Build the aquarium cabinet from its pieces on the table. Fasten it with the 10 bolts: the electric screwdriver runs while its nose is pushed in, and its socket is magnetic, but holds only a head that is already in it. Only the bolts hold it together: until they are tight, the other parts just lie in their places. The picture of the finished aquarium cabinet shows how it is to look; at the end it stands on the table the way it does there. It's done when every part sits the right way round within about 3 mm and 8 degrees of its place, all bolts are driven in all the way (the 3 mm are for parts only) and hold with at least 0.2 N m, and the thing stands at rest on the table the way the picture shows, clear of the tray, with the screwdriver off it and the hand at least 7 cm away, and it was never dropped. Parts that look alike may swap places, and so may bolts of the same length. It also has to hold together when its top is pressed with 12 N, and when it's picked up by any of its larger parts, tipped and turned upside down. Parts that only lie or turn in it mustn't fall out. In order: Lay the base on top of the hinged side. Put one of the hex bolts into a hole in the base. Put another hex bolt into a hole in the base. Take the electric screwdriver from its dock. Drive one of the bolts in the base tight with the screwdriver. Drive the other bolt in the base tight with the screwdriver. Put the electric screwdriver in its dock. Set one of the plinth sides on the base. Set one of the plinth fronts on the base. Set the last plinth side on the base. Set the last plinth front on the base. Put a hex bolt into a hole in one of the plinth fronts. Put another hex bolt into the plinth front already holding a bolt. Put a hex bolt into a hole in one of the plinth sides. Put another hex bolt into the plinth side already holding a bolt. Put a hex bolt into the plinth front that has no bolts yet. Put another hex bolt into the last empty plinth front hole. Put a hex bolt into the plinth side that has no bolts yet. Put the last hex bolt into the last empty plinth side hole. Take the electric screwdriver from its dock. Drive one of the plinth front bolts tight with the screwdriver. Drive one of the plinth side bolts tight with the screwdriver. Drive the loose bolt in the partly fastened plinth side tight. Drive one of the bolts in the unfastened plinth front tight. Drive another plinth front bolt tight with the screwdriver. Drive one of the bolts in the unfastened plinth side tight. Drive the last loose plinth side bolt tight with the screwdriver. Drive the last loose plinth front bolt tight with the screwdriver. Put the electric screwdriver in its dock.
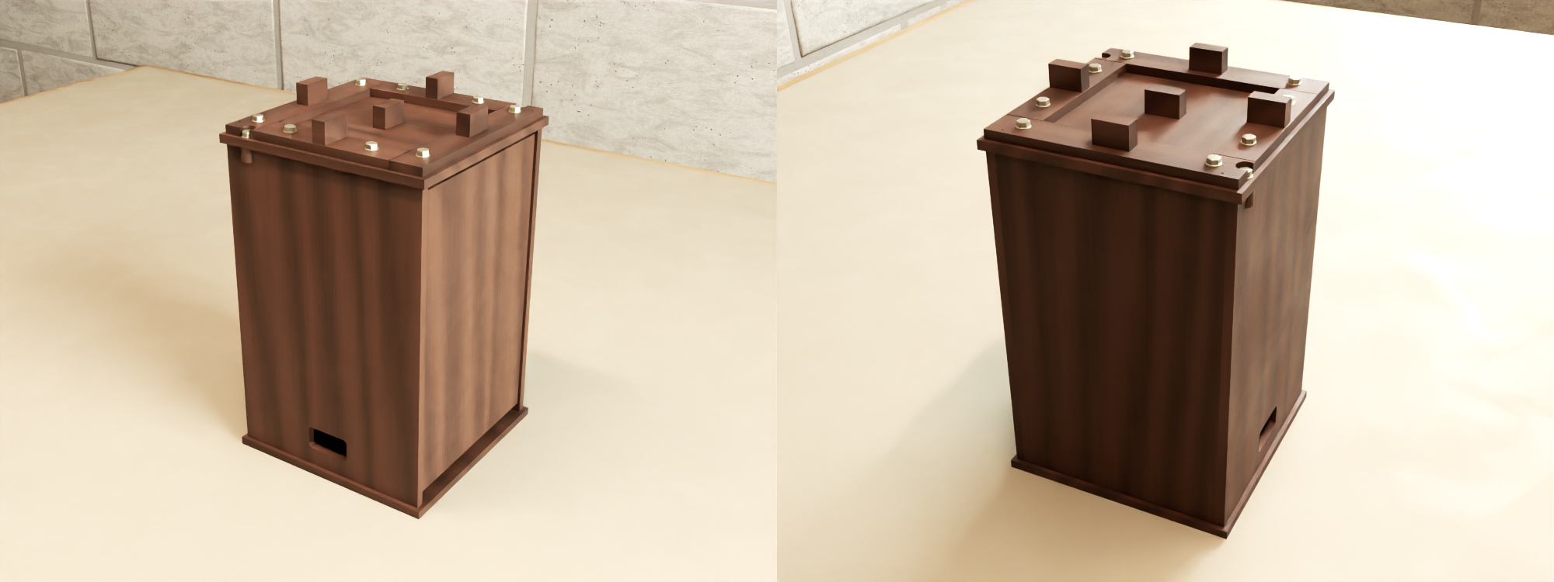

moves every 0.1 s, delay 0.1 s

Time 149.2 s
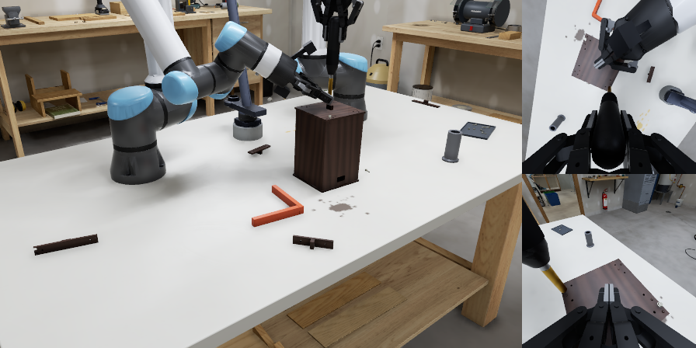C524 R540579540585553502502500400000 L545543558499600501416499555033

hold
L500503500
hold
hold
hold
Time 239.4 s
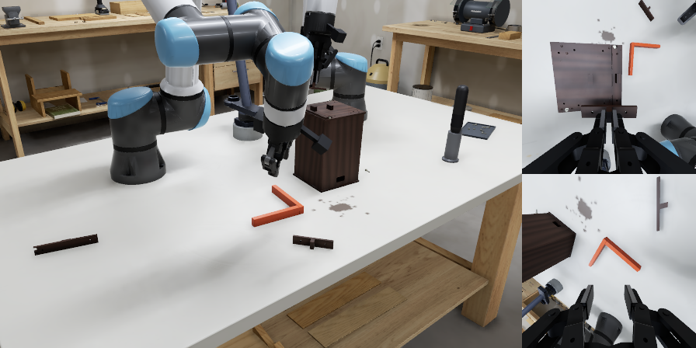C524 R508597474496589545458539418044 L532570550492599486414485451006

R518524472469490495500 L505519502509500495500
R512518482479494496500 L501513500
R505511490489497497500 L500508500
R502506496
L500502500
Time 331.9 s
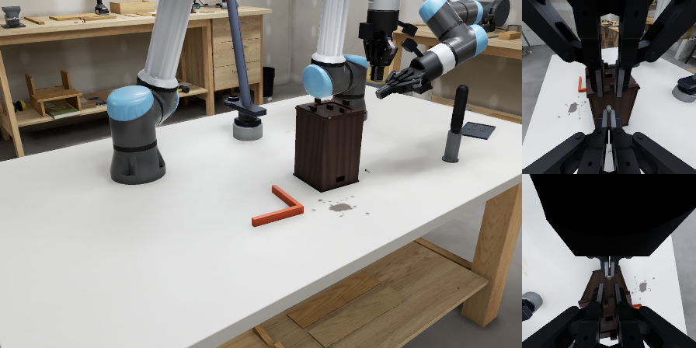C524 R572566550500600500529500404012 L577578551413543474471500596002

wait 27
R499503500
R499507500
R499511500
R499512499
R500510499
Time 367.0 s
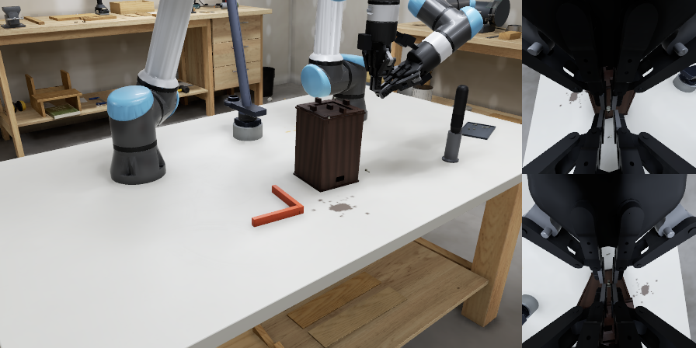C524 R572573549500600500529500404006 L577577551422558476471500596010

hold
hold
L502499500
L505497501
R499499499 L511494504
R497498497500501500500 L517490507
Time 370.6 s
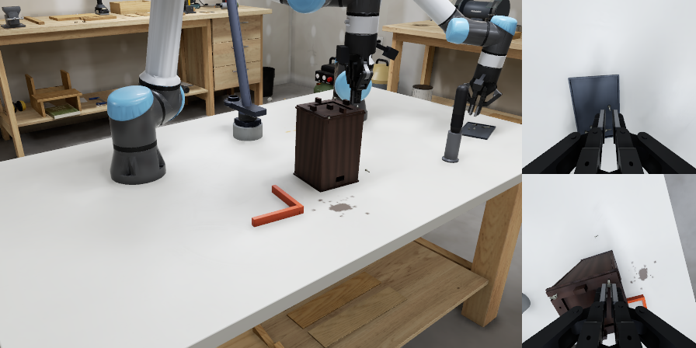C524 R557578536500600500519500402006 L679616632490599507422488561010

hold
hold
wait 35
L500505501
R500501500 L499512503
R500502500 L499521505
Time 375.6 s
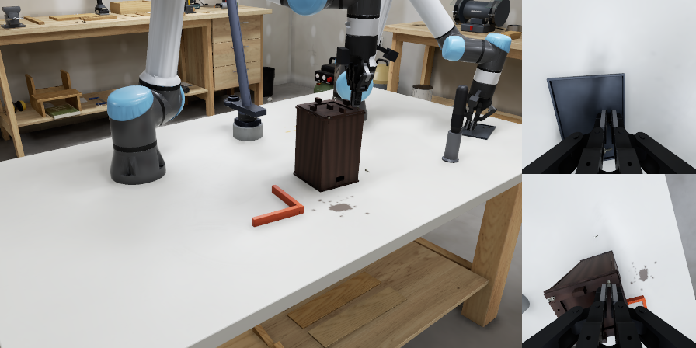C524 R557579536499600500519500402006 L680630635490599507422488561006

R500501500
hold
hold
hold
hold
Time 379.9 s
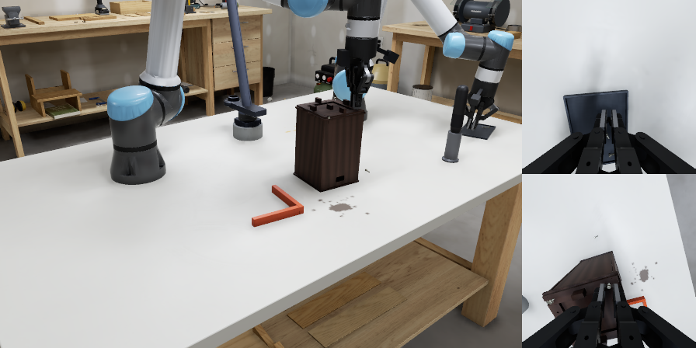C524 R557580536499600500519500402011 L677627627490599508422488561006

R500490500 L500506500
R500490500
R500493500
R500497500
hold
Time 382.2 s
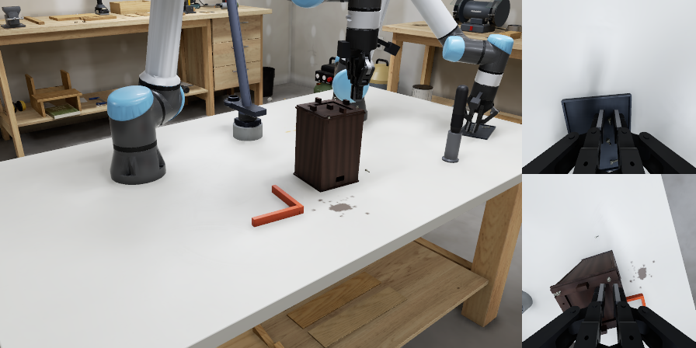C524 R557575536499600500519500402011 L677630627490599507422488561012

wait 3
L500498499501499499500
L500494499501498498500
L500488499503496495500
L500483499506493491497
L500478498509490487500
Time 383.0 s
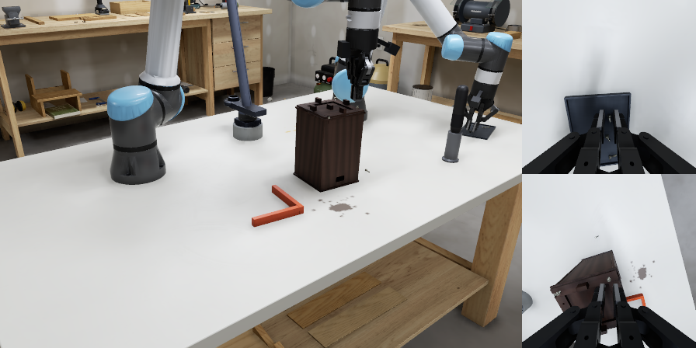C524 R557575536499600500519500402011 L677627627494599509419489558012

L500479498510489487500
L500483498507491490500
L500490499504494493500
L500496500
hold
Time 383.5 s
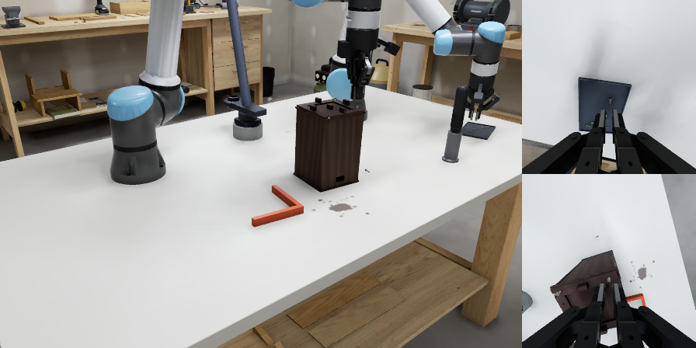C524 R557575536499600500519500402011 L677618626511597522410500543008

L500500500501500500500
L500500500
hold
hold
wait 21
L501505502
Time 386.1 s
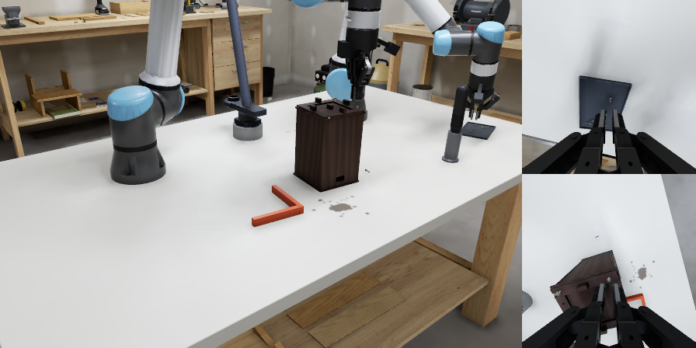C524 R557575536499600500519500402011 L677617626512597524410500543008

L503512505
L504520510
L504526514
L502523512
L501514506
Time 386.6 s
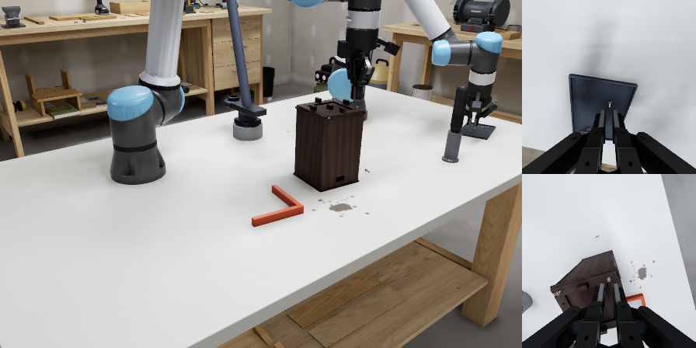C524 R557575536499600500519500402011 L679627631511597523410500543008

L500507501
L500505500
L500503499
L501501499500500500491
hold
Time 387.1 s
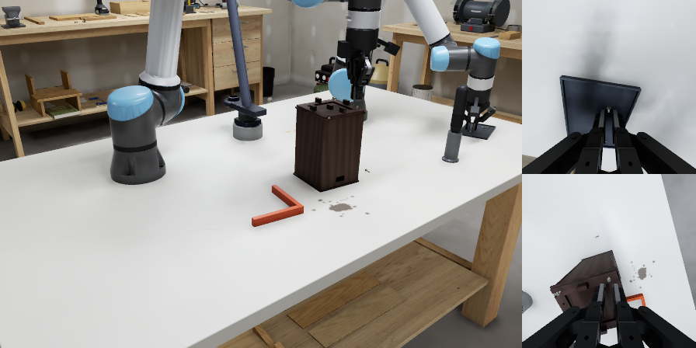C524 R557575536499600500519500402011 L679630631512597523410500543008

L500500500501500500500
hold
L500501500502500499500
hold
hold
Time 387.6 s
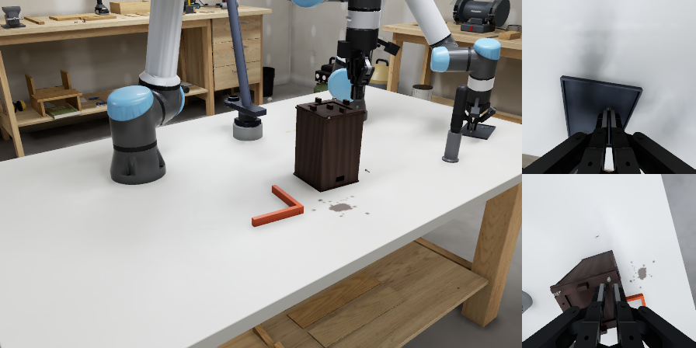C524 R557575536499600500519500402011 L679630631512596525410500543002

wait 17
R502498503 L499498500
R506496506500499500500 L498493500
R512492511500497499500 L494486498499502502500
R516488516500496500505 L488482495497504504500
R521484521500496500500 L478479491495507507500
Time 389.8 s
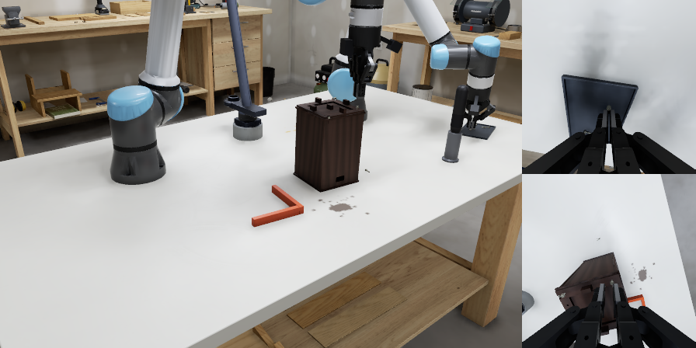C524 R560574539500600500521500402011 L678627631512596525410499544002

R525483522501495500500 L467479486493510511500
R521487518501496500500 L458479483491512514500
R515492513500497500497 L453479481489513516500
R509497507 L452480480489513517500
R504501505501499500500 L450480478488513518500
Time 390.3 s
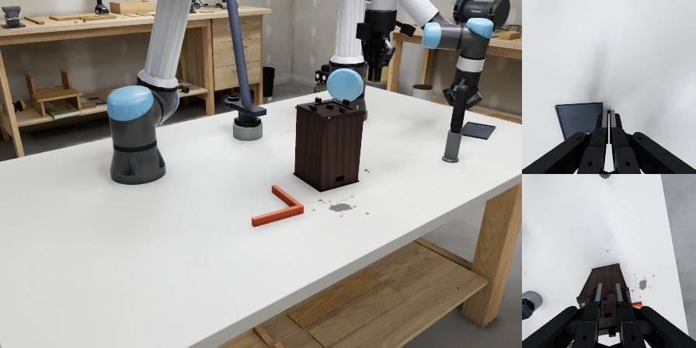C524 R571566548500600500528500404012 L660616623496599511421490561002

L452481475488512517500
L453481472488512517500
L454481471488512518500
L458480471488511518500
L459479467488509517500
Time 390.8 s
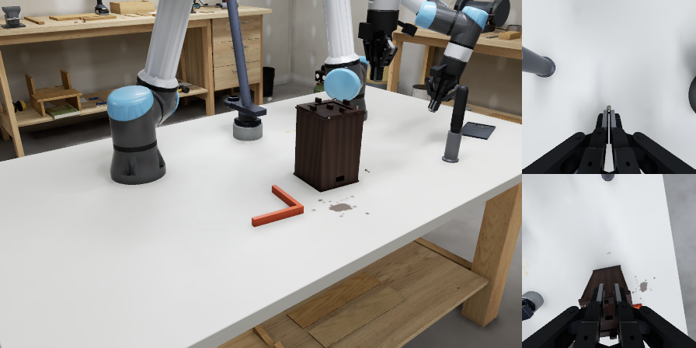C524 R572566550500600500529501404013 L634605610468595495442484580002

L460479464489508516500
R501500500 L459479461489508517500
L461479461488507517500
R500500500 L462479461488506516500
L465480463489505515500
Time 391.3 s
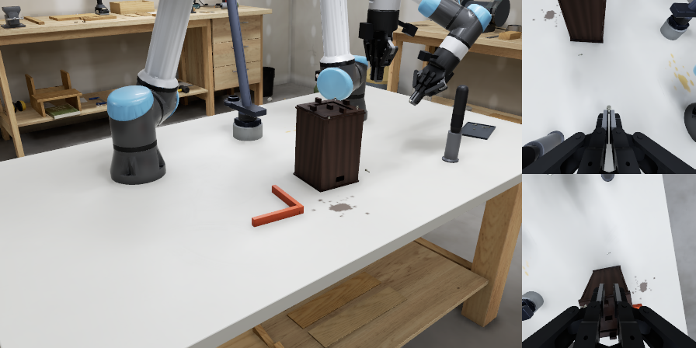C524 R572566550500600500529501404013 L612594591441579485460487591002

L467480460489505515500
L469480458490503515500
L471480457490502515500
L472480456490502514500
L473483458492501513500
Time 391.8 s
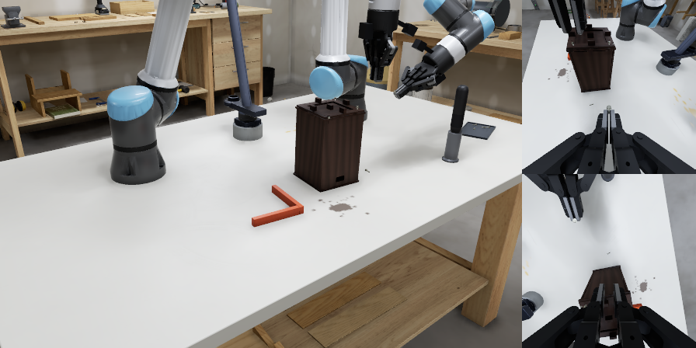C524 R572566550500600500529501404013 L594583570422559478470495595002

L473487462493500511500
L476494471495499508500
L479499479497499505500
L485502488
L491503495
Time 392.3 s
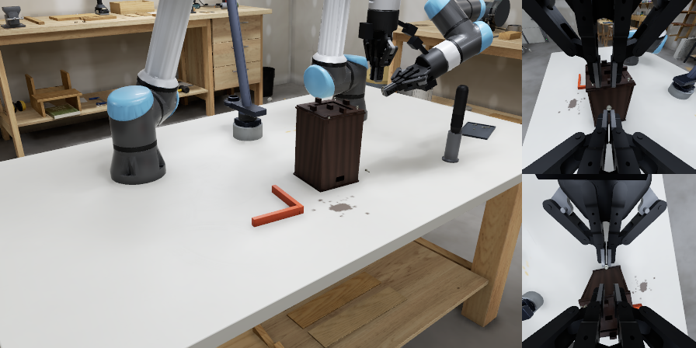C524 R572566550500600500529501404013 L580577553413543475472499596002

L496502499
L499501499
hold
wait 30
R500501500
R501505500
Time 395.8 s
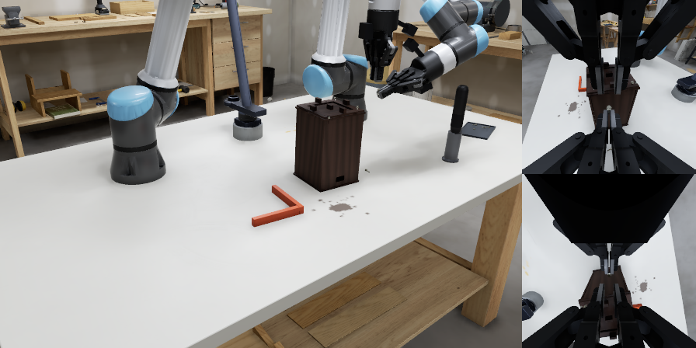C524 R572566550500600501529501404013 L578578551413542474471499596002

R501509500
R501512500
R502513501
R502510501
R500507501
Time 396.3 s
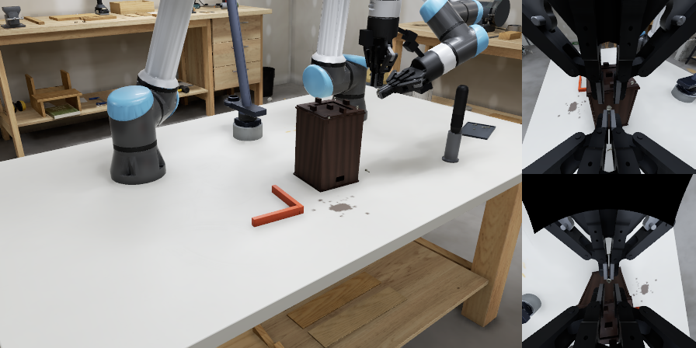C524 R573571550500600501529501404013 L578578551413542474471499596002

R500503500
R500501500
hold
R500500500500500500494
hold
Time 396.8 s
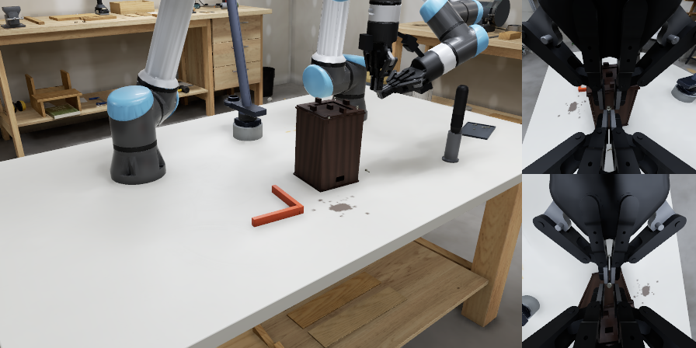C524 R573573550500600501529501404013 L578578551413542474471500596002

hold
hold
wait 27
L500500500499500500514
L500500500499500500504
hold
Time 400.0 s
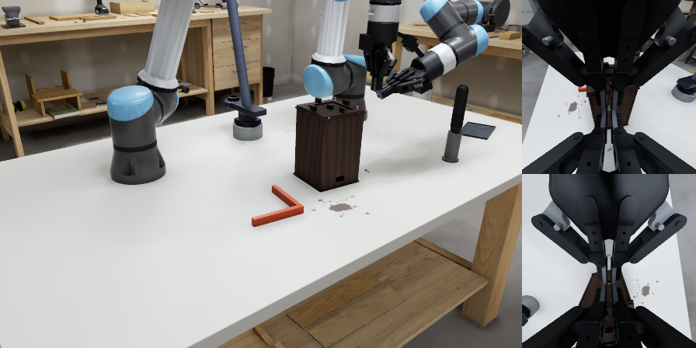C524 R573573550500600501529501404006 L578578551413542474471500596020

hold
hold
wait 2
L502499501
L504497502
R498499498500499500500 L510495505501500500500
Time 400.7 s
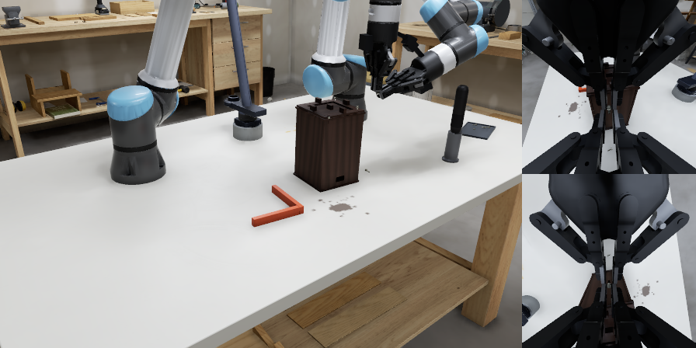C524 R573573550500600501529501404006 L578578552413542474471500596010

R495497495500498500500 L517494509502500499500
R488495488500497500500 L523497518503500497500
R480493481500494500500 L524502526505499495500
R472494473500492500500 L527508534507499492500
R466496468500490500500 L529512540509498490500
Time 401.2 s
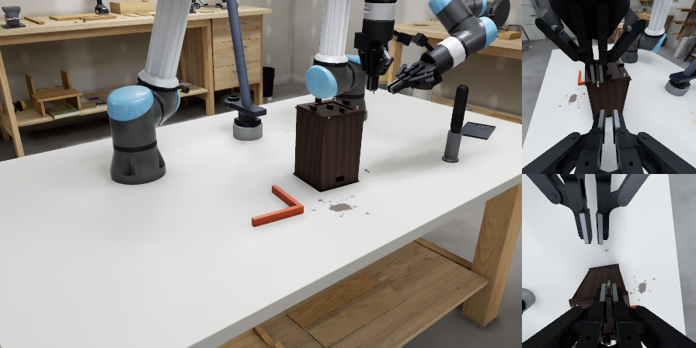C524 R568571545500600501534501406006 L588577559415547474470497595010

R468503470499491500500 L531515542510497488500
R475510477499493500500 L530517542511497488500
R484515485500495501500 L530518541512496488500
R491515492 L532517541512495487500
R497511498 L533516539512495486500
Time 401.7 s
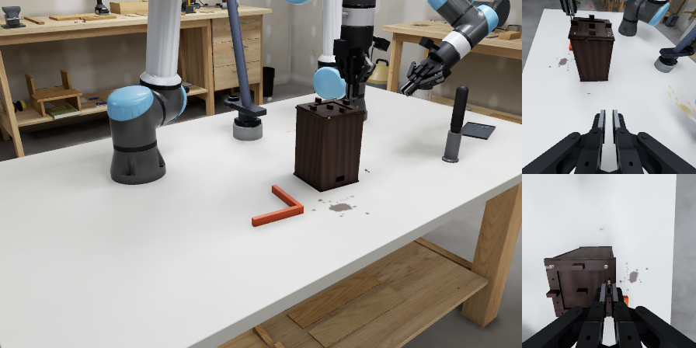C524 R553574532500600501548501412006 L604585581428566479462488592010

R499507501499500500500 L535516537513494486500
R500504501 L538515536513492486500
L540515535513491485500
R500500500 L542516535513491485500
L543518534513490485500
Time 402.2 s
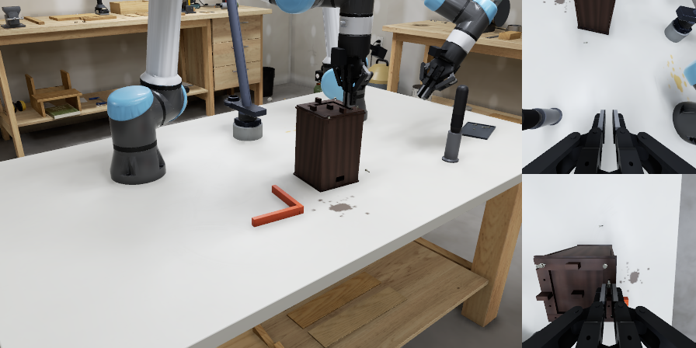C524 R552578531500600500548500412006 L624593601449585487446480582010

L546518533514489485500
L548517532514488484500
L547516529513487484500
L548517528513486484500
L548518525512486484500
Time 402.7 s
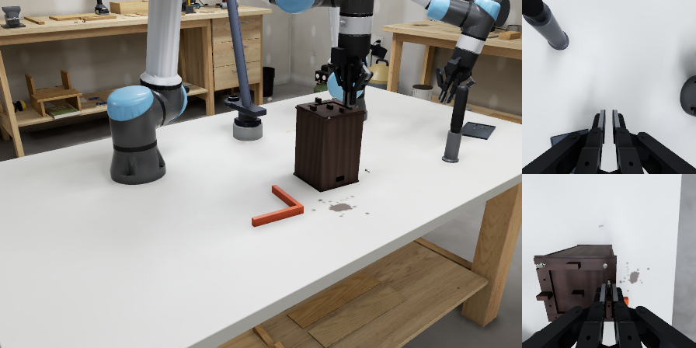C524 R552578531500600500548500412006 L649602618474597500425480563010

L548519524512486484500
L547518521512486485500
L547516519512485485500
L541516515510487486500
L531516511507491489500
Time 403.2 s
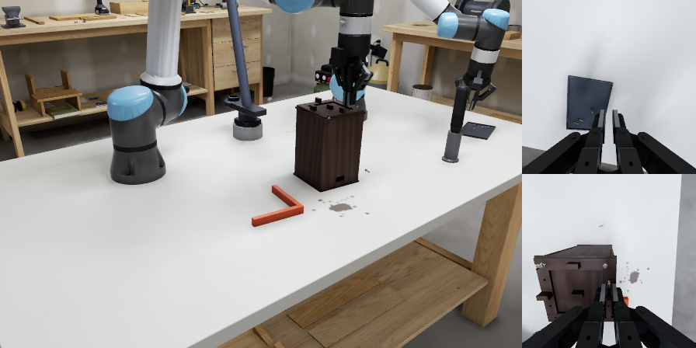C524 R552578531500600500548500412006 L675611630498598517407492537010

L521515507505494492500
L510511504503497495500
L503506501
L501502500
hold
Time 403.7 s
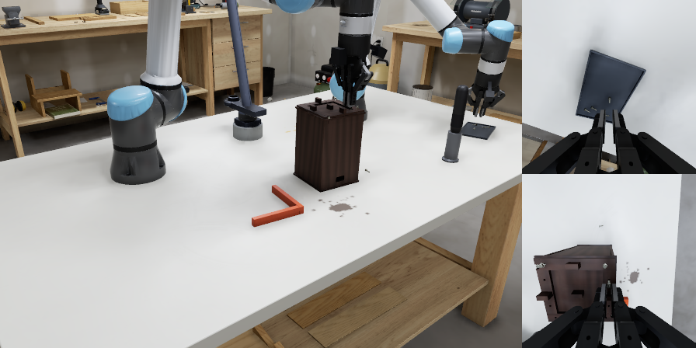C524 R552578531500600500548500412006 L684617633507597525404500527010

hold
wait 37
L500501501
R499501500 L501507504
R499503500 L502514507
R499503499 L502521511
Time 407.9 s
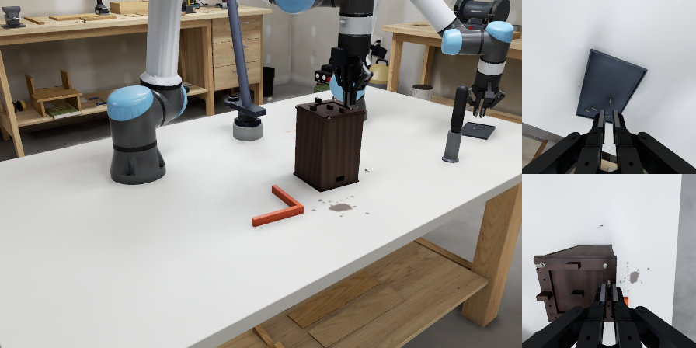C524 R552578531500600500548500412006 L685619634507597525404500527010

R500502499 L502524513
R500501500 L501520510
R501501501 L501512504
R501502501 L501506502
R501502501 L500504501
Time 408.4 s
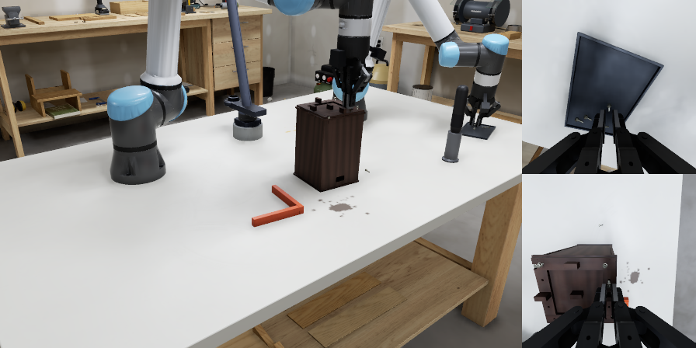C524 R552579531500600500548500412006 L685629638507597525404500527010

L500503500
R501501500 L500502500500500500490
L500501500501500500500
R500501500
L499500500501500500500
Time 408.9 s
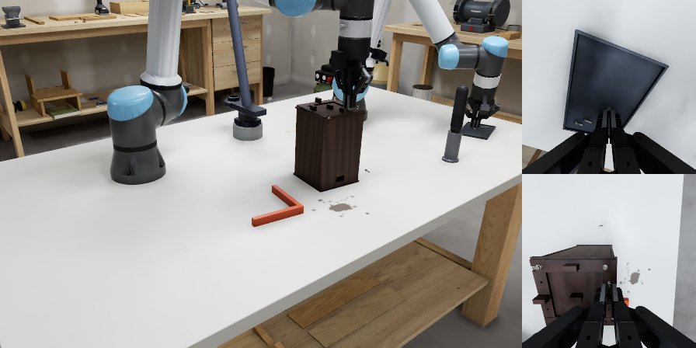C524 R552580531500600500548500412006 L686630639507596525404500527002

L499500501502500500500
hold
hold
hold
hold
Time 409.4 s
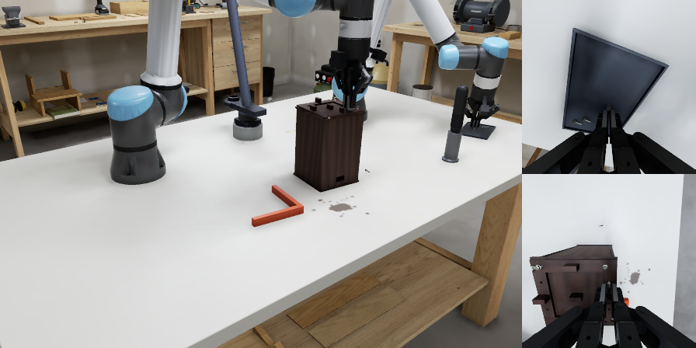C524 R552580531500600500548500412006 L685630639507596527404500527002

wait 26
L500498500
R499501501 L499495500
R499502501 L496489499499501501500
R500502500500500500505 L490484498498503502500
L481480494496506505500
L471478488493509508500
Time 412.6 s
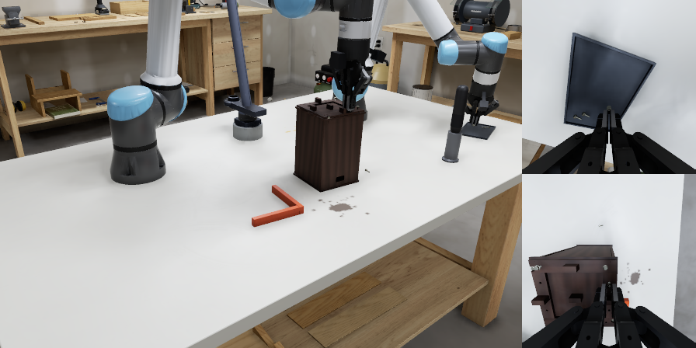C524 R552580532500600500548500412012 L683625639507596526404499529002

L461479484491511511500
L454482481489513514500
R500498501 L452483478488514515500
R500495501 L454483475488514515500
R503491503500501500500 L454481473488514515500
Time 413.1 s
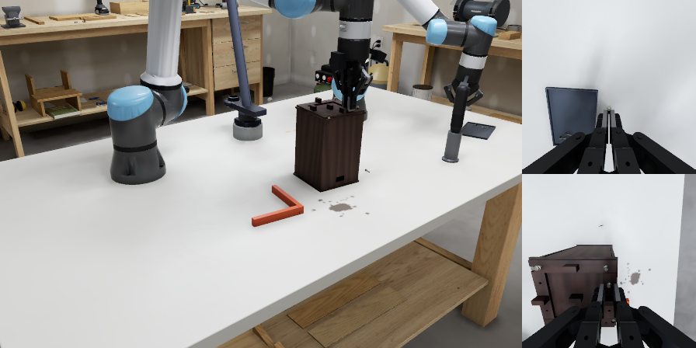C524 R552580532500600500548500412011 L662615630492599510414488550002

R508486507500502500505 L454481472488513515500
R515483515500504500500 L456481471488512515500
R524482522500507500497 L458480469488512515500
R529483527500509500500 L457478469488511515500
R531484528500509500500 L457479469488510515500
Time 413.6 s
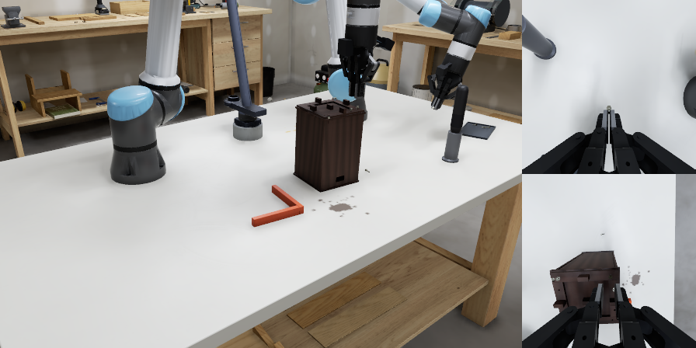C524 R559572538500600500542500409016 L638605615468594495434481573002

R528487526501508500500 L458480467488510514500
R523492521501506500500 L458481465488510515500
R515497513500504500500 L460481463488508515500
R508501506 L462481462488507514500
R503501502501501499500 L464481461488507514500
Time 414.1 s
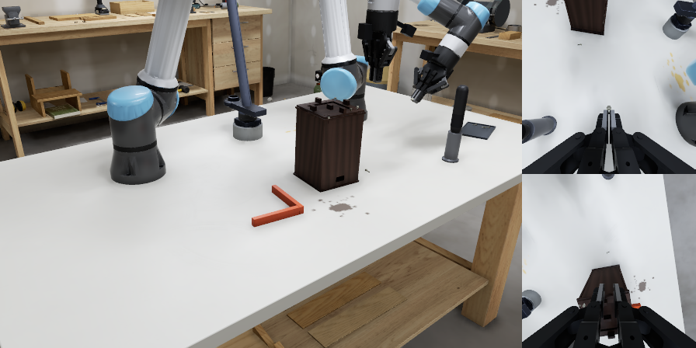C524 R572567549499600499530500405013 L615594597444581485453483587002

L467481460488506514500
L469481459489505513500
L469482458489504513500
L471483456490503513500
L474484453490503513500
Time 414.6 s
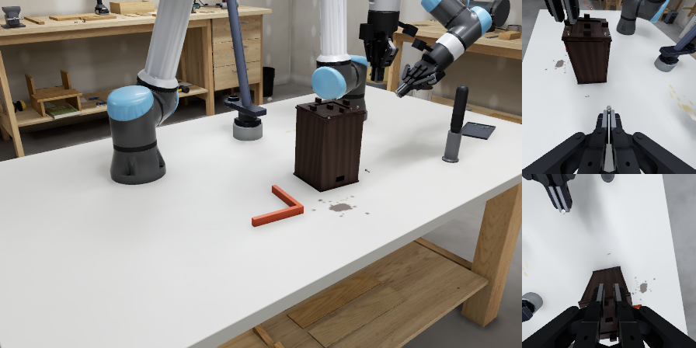C524 R573567550500600500529500404013 L596584576425563479466492594002

L474485455491502512500
L474487462492501510500
L476492470494500507500
R500500500 L479497478496500505500
L485501487
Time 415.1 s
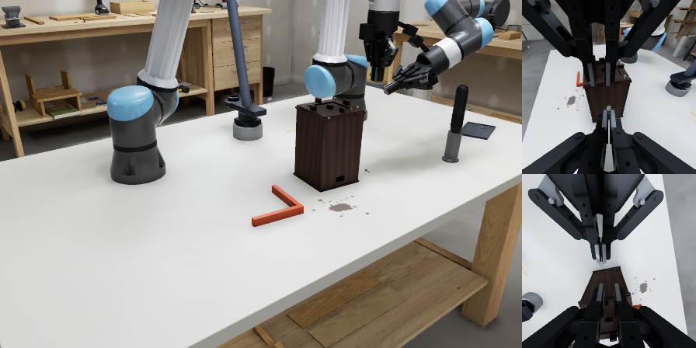C524 R573567550500600500529500404013 L582577555414545475472499596002

L491504493
L495504497
hold
hold
hold
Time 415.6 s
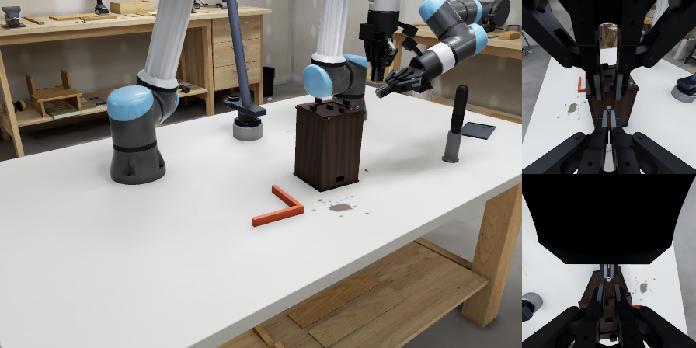C524 R572567550500600500529500404013 L577578551413543474471500596002

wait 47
R500501500
R500505500
R499508500
R499510499
R499509499
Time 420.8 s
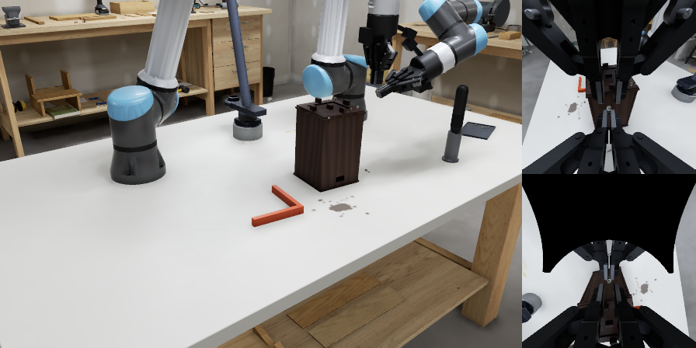C524 R572569550500600500529500404013 L577578551413543474471500596002

R499508500
R500505501
R500502500
R499501499
hold
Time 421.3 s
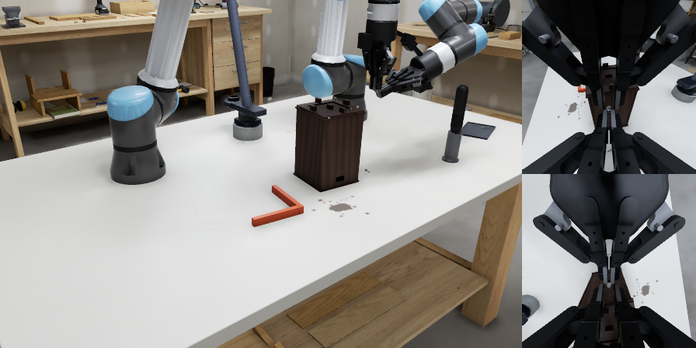C524 R572572550500600500529500404013 L577578551413543474471500596002

hold
R500500500500500500494
hold
hold
hold
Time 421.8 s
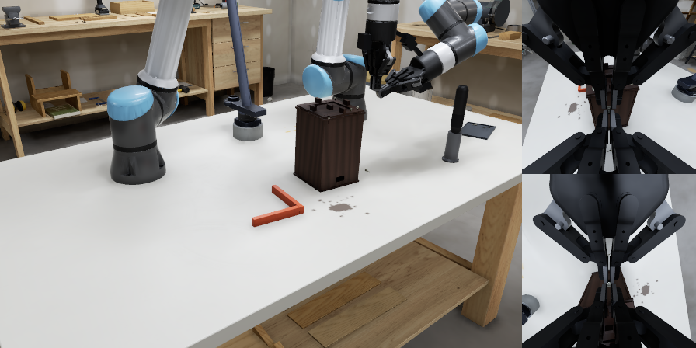C524 R572572550500600500529500404005 L577578551413543474471500596002

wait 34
L500500501500500500514
L500500501500500500504
hold
hold
hold
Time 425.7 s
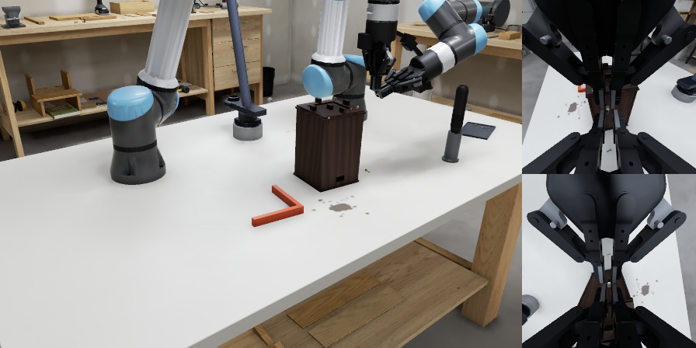C524 R572572550500600500529500404005 L577578552413543474471500596010

hold
L502499500
L505497500
R499500499 L510495502
R496498497500501500500 L518493507501499500500
R489496491500502500500 L526492514503496499500
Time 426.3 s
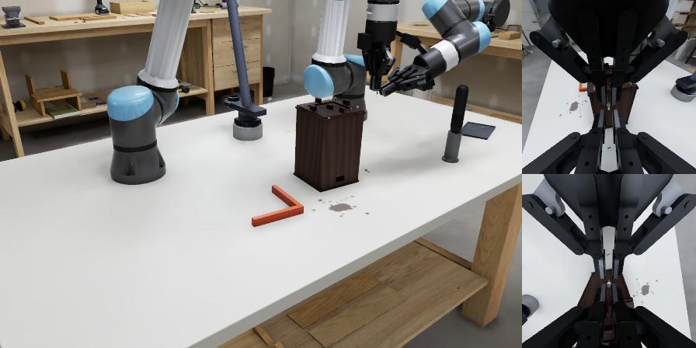C524 R571572549500600500529500404005 L580576552414543474471500596010

R479493484500504500500 L533492520506494497500
R470492477500506500500 L537494526509491495500
R464492472500507500500 L540496532512488494500
R462496470500508501500 L540500534513487494500
R460501468499508501500 L543504535513485493500
